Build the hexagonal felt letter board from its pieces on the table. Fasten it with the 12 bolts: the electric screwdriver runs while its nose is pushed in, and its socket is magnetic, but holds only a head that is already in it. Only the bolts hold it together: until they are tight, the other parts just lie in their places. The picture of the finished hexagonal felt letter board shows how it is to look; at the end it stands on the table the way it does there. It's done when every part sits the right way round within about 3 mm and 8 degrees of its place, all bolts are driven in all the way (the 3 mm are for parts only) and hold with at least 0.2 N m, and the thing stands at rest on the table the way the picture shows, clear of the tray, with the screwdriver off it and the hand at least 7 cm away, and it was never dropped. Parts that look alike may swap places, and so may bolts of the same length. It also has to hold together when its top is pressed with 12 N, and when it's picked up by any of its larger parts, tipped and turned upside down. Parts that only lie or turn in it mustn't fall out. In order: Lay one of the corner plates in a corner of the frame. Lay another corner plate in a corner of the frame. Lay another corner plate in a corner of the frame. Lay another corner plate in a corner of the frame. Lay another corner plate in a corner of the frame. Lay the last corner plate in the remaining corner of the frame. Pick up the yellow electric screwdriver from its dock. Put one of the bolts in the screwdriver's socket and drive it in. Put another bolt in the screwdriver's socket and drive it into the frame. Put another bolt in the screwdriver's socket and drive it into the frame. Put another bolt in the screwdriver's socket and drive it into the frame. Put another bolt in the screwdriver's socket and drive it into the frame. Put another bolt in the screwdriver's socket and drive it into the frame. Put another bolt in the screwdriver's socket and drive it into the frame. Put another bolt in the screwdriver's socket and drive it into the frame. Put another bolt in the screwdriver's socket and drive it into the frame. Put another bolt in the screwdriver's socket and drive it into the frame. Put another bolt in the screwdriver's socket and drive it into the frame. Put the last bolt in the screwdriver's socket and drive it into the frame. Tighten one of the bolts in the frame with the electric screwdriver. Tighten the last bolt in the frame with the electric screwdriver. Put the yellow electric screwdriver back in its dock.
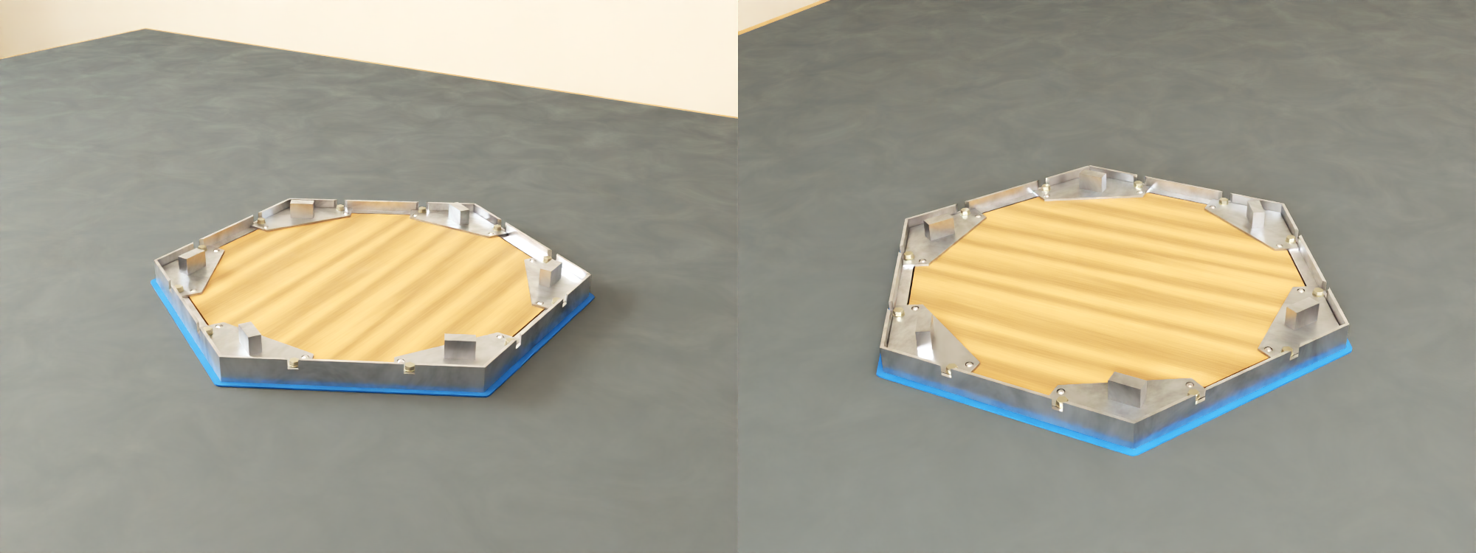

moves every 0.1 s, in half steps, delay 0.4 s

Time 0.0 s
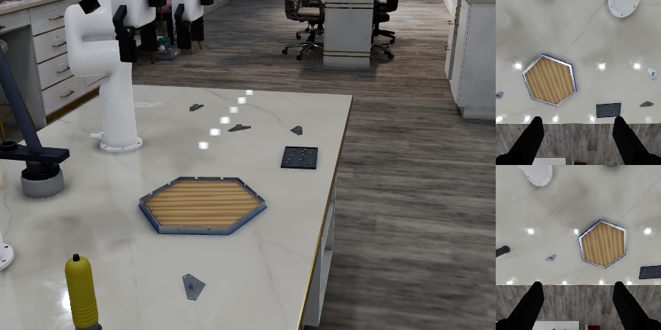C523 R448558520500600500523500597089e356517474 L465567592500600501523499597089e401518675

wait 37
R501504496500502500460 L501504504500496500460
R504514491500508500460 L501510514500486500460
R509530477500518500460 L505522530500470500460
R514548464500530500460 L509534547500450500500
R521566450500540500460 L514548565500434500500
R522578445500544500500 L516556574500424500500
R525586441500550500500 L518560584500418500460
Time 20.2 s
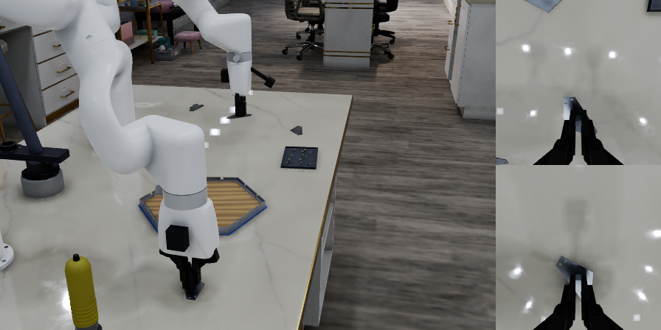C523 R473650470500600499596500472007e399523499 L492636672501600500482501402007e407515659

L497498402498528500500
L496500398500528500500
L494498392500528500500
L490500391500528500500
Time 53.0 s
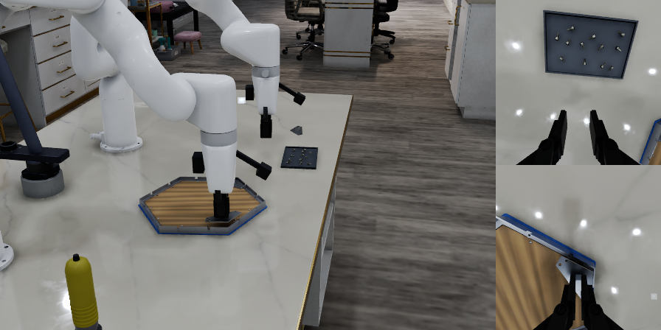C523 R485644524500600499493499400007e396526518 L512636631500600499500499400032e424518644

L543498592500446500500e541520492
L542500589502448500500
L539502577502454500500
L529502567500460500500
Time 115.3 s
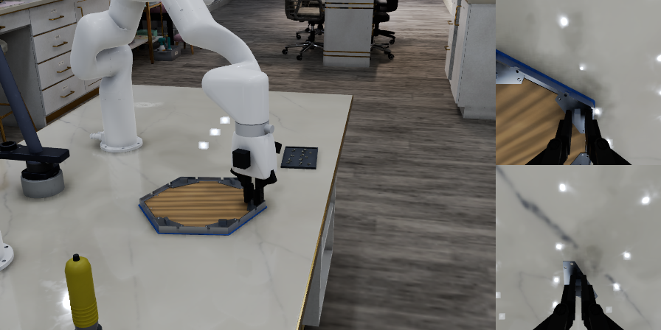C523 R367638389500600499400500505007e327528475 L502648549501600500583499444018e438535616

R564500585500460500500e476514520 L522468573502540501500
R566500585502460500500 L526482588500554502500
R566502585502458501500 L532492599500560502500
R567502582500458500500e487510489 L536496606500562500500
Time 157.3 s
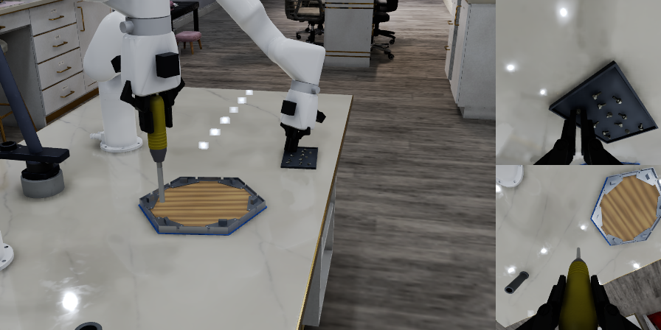C523 R458583495500600500569500573034e355519470 L529650633480596482565499424006e452534648

hold
hold
hold
hold
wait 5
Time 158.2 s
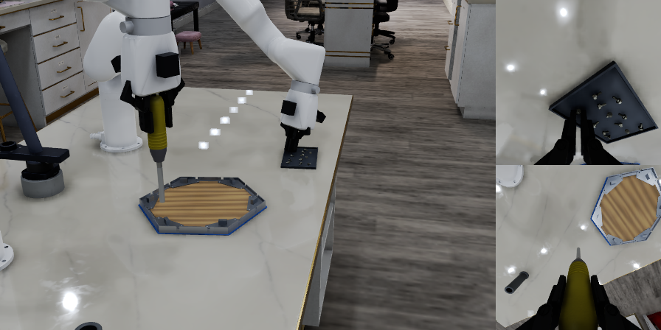C523 R458583495500600500569500573034e355519470 L529650633480596482565499424006e452534648

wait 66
L500502500500500500514
L500502500500500500504
hold
hold
hold
L498496499
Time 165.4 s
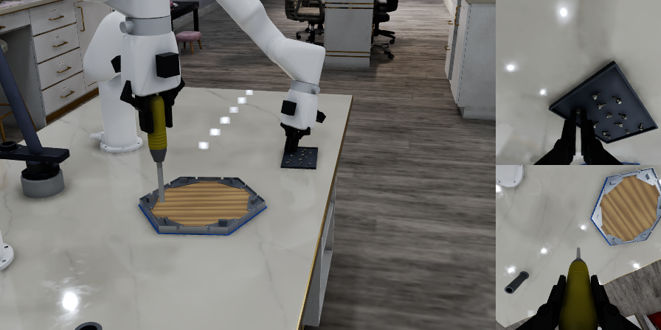C523 R458583495500600500569500573034e355519470 L529650633480596482565499424012e452534648

L495488497
L495476495
L496468493
L495474495
L495482497
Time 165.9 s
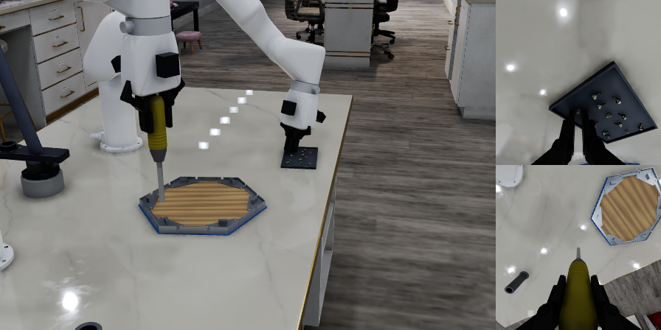C523 R458583495500600500569500573034e355519470 L529650633479596482565500424010e451533648

hold
hold
hold
hold
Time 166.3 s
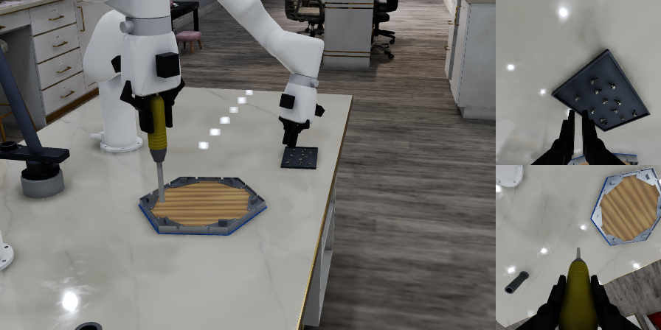C523 R458583495500600500569500573034e355519470 L528645632480596482565499424010e449531648

hold
hold
hold
hold
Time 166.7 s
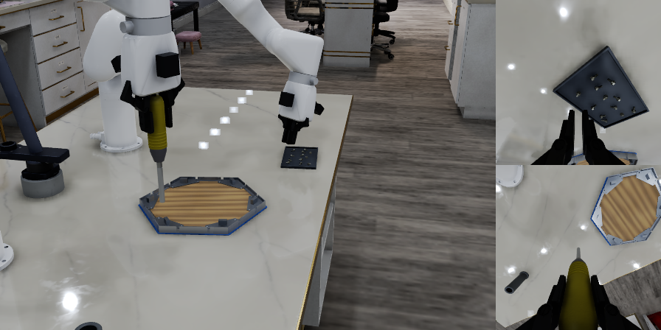C523 R458583495500600500569500573034e355519470 L528644632480596482565499424010e448531648

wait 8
L500502500500504500500
L500506500500510500500
L500508502500516500500
L500508502500518500500
L501506504500516500500
L500508502500516500500
L501508504500516500500
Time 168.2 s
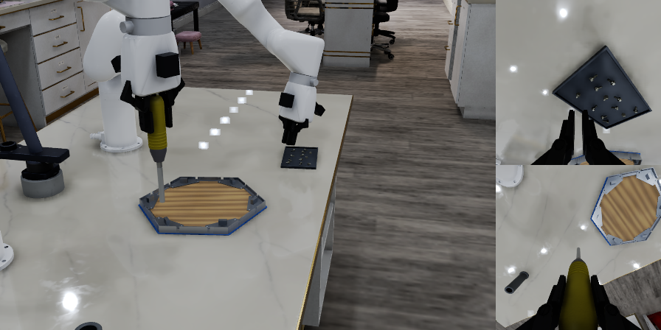C523 R458583495500600500569500573034e355519470 L528645632478596483559499420010e449531648

L500508502500518500500
L501508504500518500500
L501506504500516500500
L501506504500516500500
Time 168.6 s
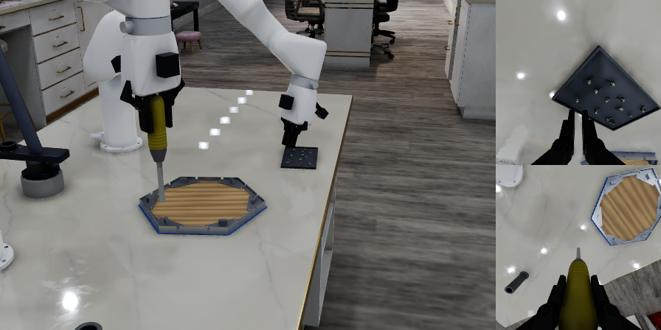C523 R458583495500600500569500573034e355519470 L528646633477596486551499414010e450532648

L499508502500514500500
L499510502500510500500
L500510500
L502512500500502500500
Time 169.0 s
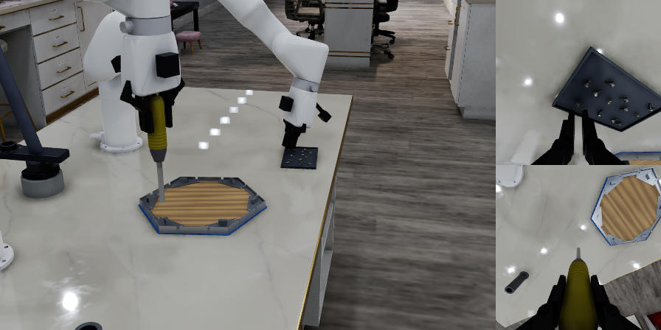C523 R458583495500600500569500573034e355519470 L528648633475596489539499408010e452534648

L502508500
hold
hold
hold
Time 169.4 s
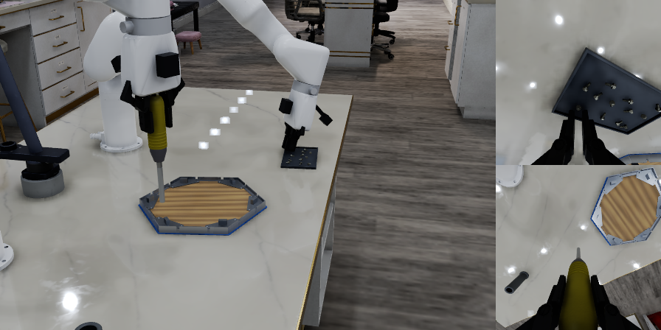C523 R458583495500600500569500573034e355519470 L528650634474596490533499406010e453535648

hold
L500502500500500500490
hold
hold
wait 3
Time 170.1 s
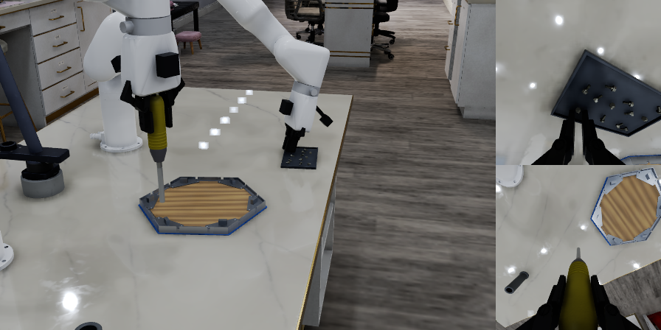C523 R458583495500600500569500573034e355519470 L528650634474596490533499406007e453535648

hold
hold
hold
hold
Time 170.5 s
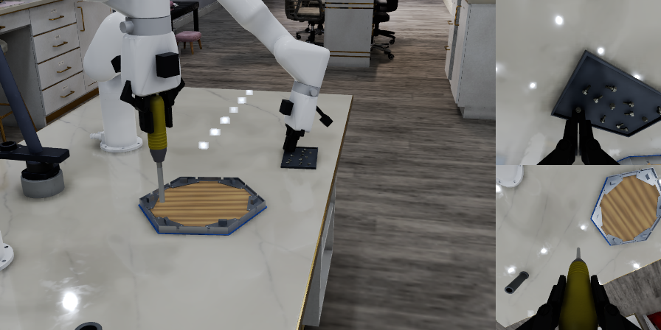C523 R458583495500600500569500573034e355519470 L528650634474596490533499406002e453535648

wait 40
L500498500
L500486502
L499468502
L496442501498504499500
L485432497489514498500
L469438489474534494500
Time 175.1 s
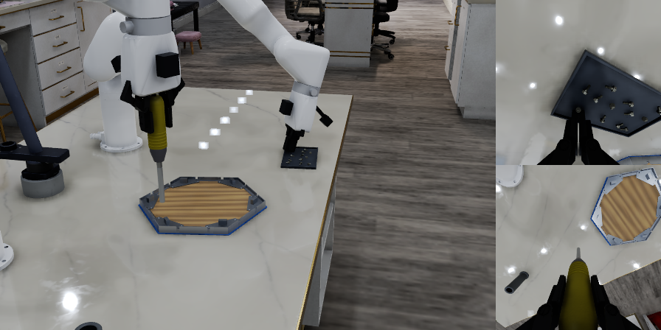C523 R458583495500600500569500573034e355519470 L528650634474596490533499406002e453535648

L453458483459554491500
L447480478451564485500
L447494476450564479500
L444502474449564475500
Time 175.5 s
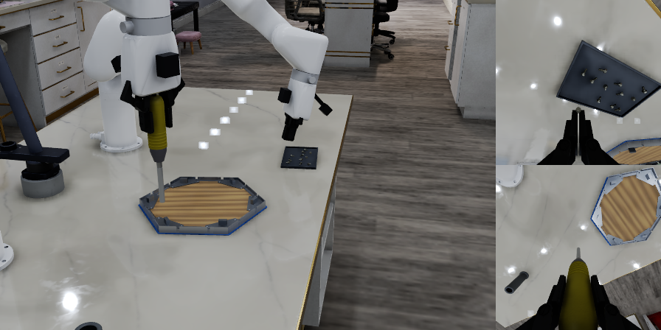C523 R458583495500600500569500573034e355519470 L527640634475596488529496404002e448530649

L448502472450562473500
L446502472449562467500
L446500474450560463500
L447498476451556460500
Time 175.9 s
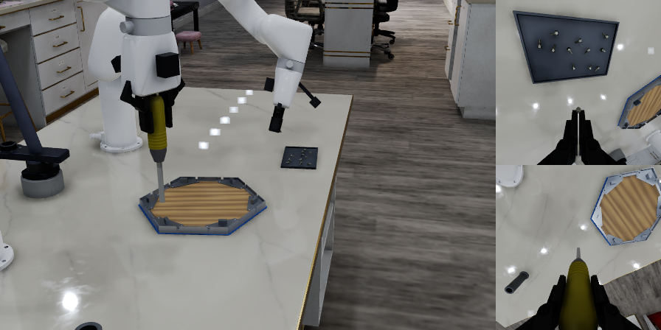C523 R458583495500600500569500573034e355519470 L516634629476592468484464408002e439524654

L444498474451554458500
L444498474451552452500
L445498476451550450500
L449498477455546449500
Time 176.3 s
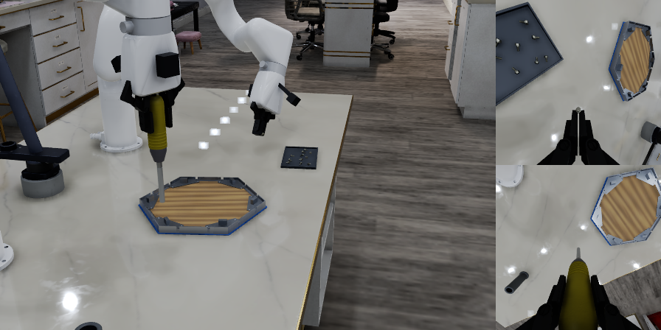C523 R458583495500600500569500573034e355519470 L504634624477582447437446443002e432521657

L454498480460538452500
L458498481465530457500
L468498487474522467500
L480500493482514478500
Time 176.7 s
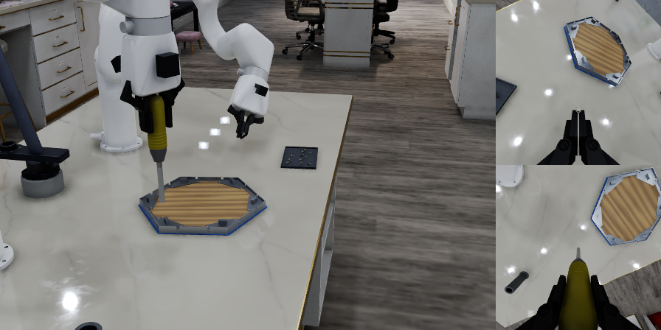C523 R458583495500600500569500573034e355519470 L492633618479568429408462491002e428519658

L488500495488508486500
L495500497495504495500
hold
hold
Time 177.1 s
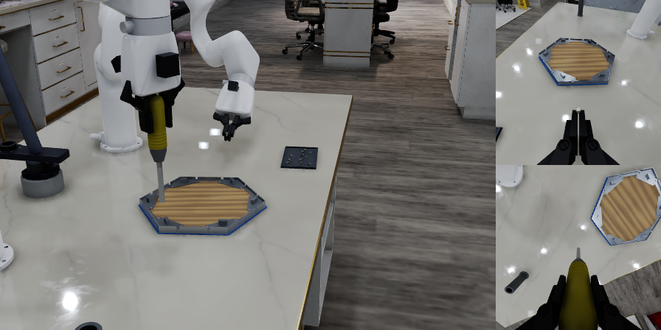C523 R458583495500600500569500573034e355519470 L483633615480554418402496521002e427519659

hold
hold
hold
hold
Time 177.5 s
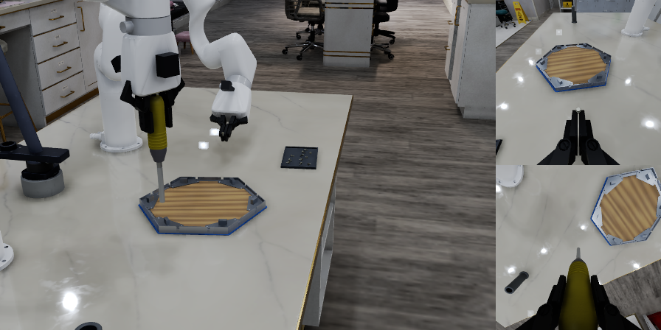C523 R458583495500600500569500573034e355519470 L482633614480551417403500523002e427519660

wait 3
R501496506
R504494517500496500500
R509492539500492500500
R514490565500490500500e526494512
R517482586500486498500
R518478599500484498500
R519478602500482500500
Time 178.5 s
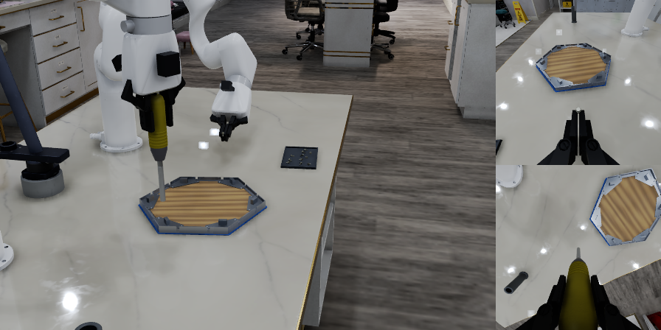C523 R459582497500600500568500573034e356518471 L482633614480552417403500523002e427519660

R517480605500482500500
R520480606502484500500
R524480605502484500500
R524480607500482500500
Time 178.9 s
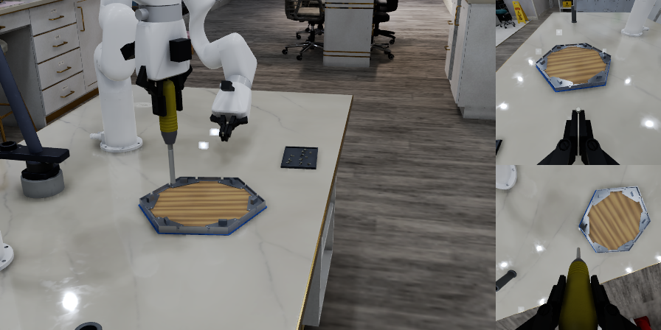C523 R462580513500600500561500579034e362516476 L482633614480552417403500523002e427519660

R524482607500482500500
R524484605500482500500 L497500497
R520486606500482500500 L495502487
R518482609500482498500 L491502469
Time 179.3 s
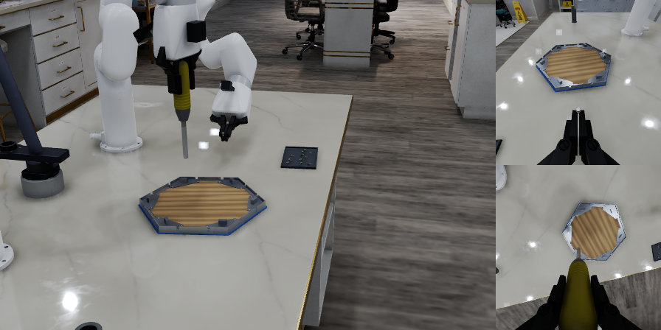C523 R466576536500600500550500586034e371515488 L482633614480552417403500523002e427519660

R520482600500484498500 L488500449
R522480600502484500500e541536576 L487500439
R520484598502484500500 L488502441
R517490586500488500500 L489502455
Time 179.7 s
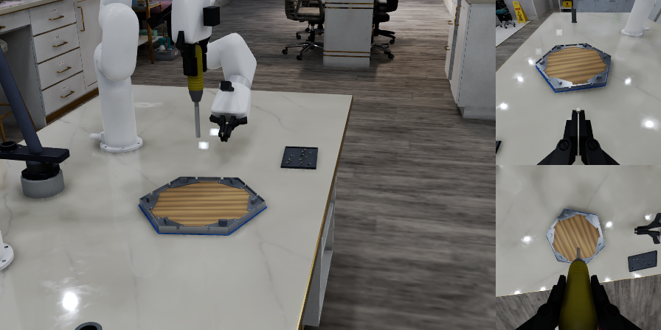C523 R471572562500600500536501593034e382518509 L481633612480551417403500523002e427519659

R515500572500494500500 L492500469
R513510552 L496498484
R508508535501498498500
R504504517
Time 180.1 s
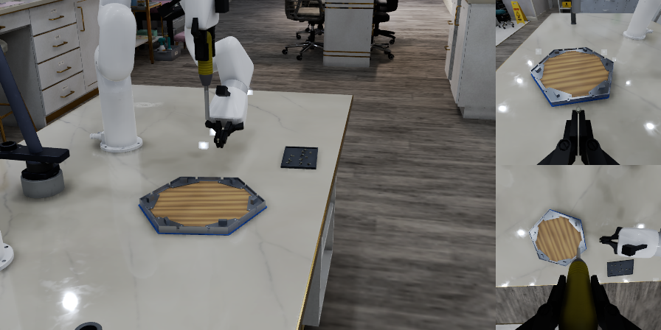C523 R475569583500600500525500597034e392527525 L479634600480551417403500523002e426518656

L500500500
hold
hold
hold
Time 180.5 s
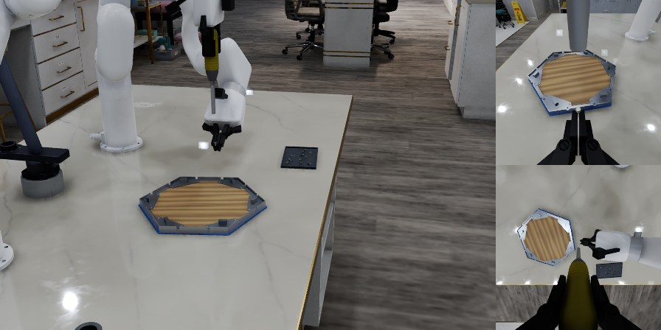C523 R477571592500600500523500597034e396532530 L478633597480552417403500523002e425518655

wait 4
R500500500
R500508498
R500518498
R500532498
R500538500
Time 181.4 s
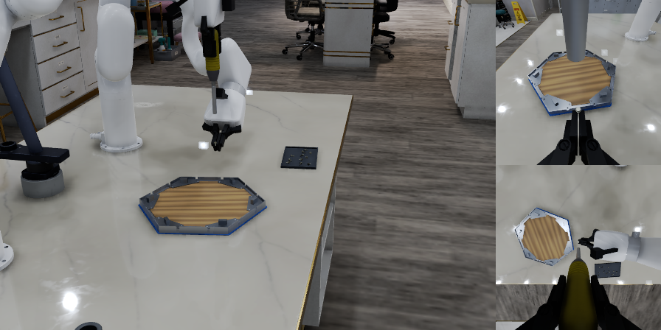C523 R478571593501600500523500597034e396532530 L478633597480552417403500523002e425518655

R500540502
R499532502
R498522500
R500508498
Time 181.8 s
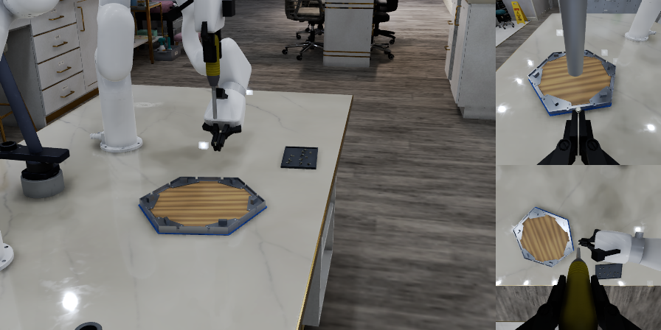C523 R478575593500600500523500597034e395531529 L478633597480551417403500523002e425518655

hold
R500500500
R500498500
hold
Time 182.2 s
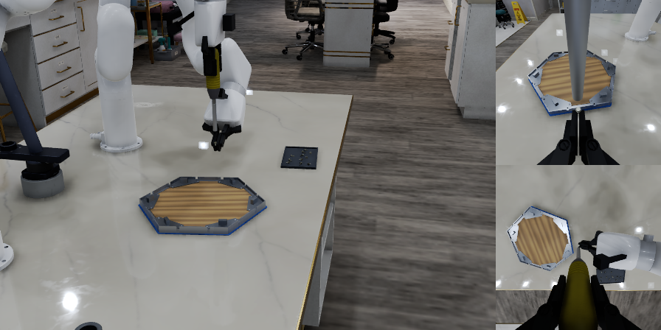C523 R477582593500600500523500597034e394530529 L478633597480551417403500523002e425518655

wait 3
R500502500
R500508498
R499516496e493498504
R501520496
R501520498
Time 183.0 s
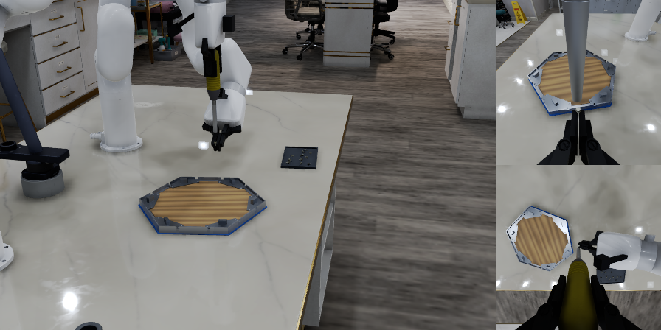C523 R477583593501600500523500597034e393530529 L478633597480552417403500523002e425518655

R500514498
R500506502502500500500
hold
L500498500
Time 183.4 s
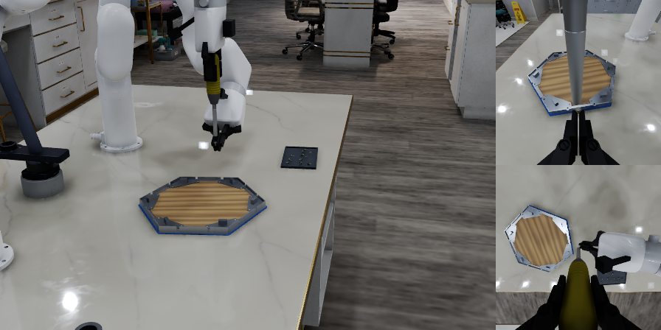C523 R478586593501600500523500597034e392530529 L478633597480551417403500523002e425518655

L500500500
L500500500
L500500500
hold
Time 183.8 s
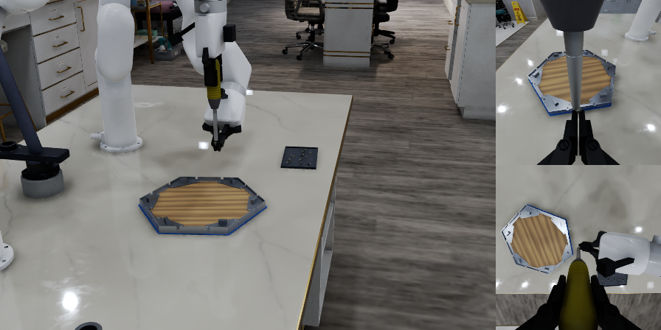C523 R478589592500600501523499597034e392529529 L478633597480552417403500523002e425518655

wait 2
R498500500
R497502503
R497504503
R499504502
R500504500
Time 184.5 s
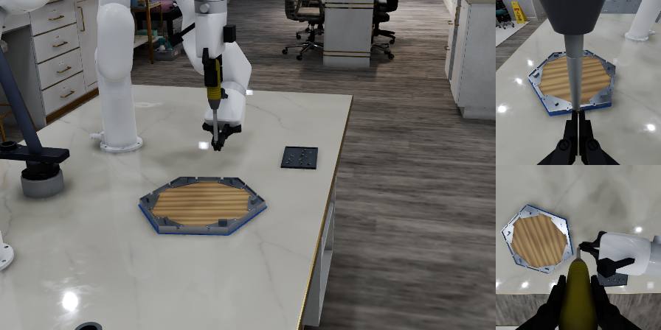C523 R478589592501600501523499597034e392529529 L478633597480552417403500523002e425518655

R500504500500502500500
R500504498500530500500
R498504499500572500500
R498504499500598500500
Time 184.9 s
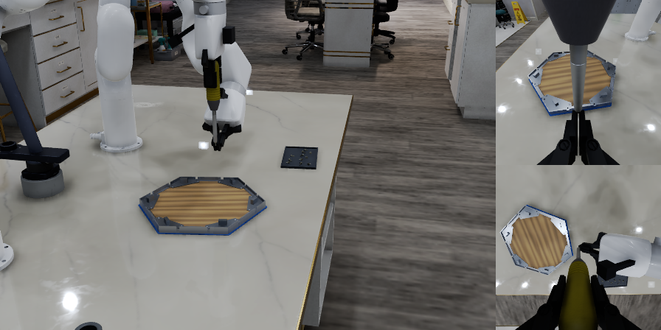C523 R477590593501600501523499597034e392529529 L478633597480552417403500523002e425518655

R496504501500600500500e489504515
R498502500500602500500
R498502500500602500500
R502502500500552500500
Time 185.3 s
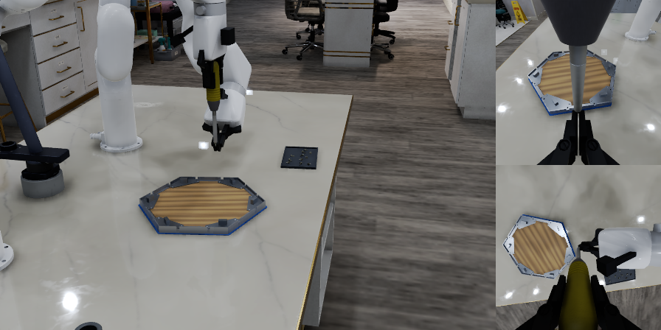C523 R477590593501600501555499583034e391529529 L478634597480552417403500523001e425518655

R502502500500478500500
R502502500500436500500
R500502500500426500500
R500502500500426500500
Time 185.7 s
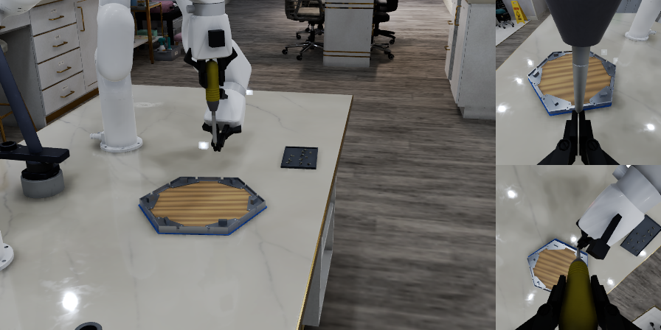C523 R477590593501600500595499532034e389530531 L478634597480552417403500523002e425518655

R500502498500424500500e503500497
R500502498500426500500
R500504500498426500500
R500502500498432500500
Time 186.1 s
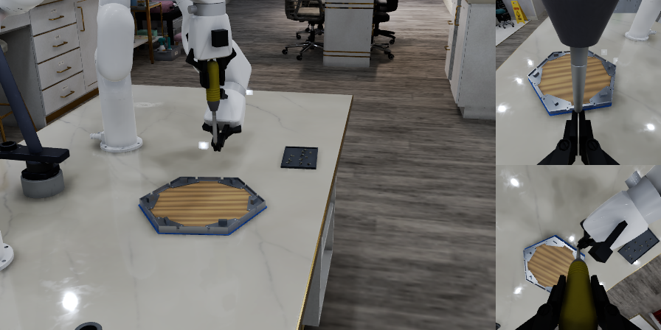C523 R477590593501600501580499560034e390530530 L478634597480552417403500523002e425518655

R500498498498440500500
R500500498500474500500
R500500500500516500500
R500500500498526500500
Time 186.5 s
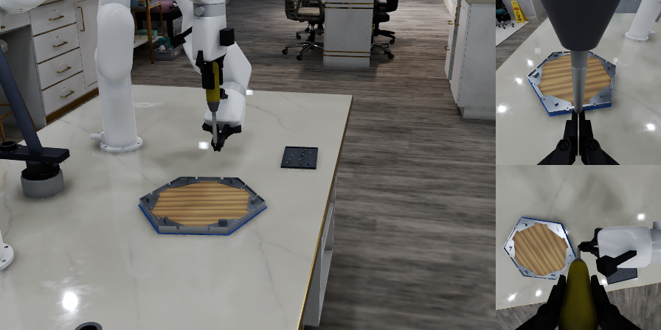C523 R477591593500600501530499596034e392529529 L478634597480552417403500523002e425518655

R500500500498514500500
hold
hold
hold
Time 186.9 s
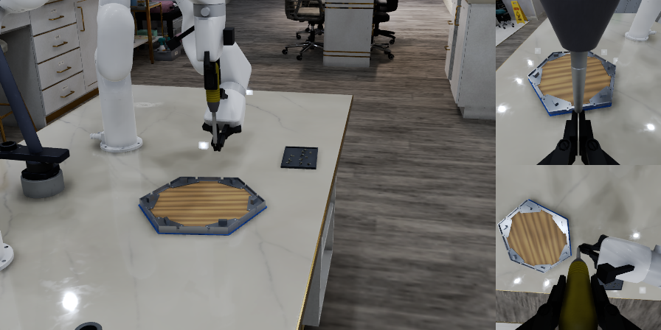C523 R477590593501600501520499598034e392529528 L478633597480552417403500523002e425518655

hold
hold
hold
hold
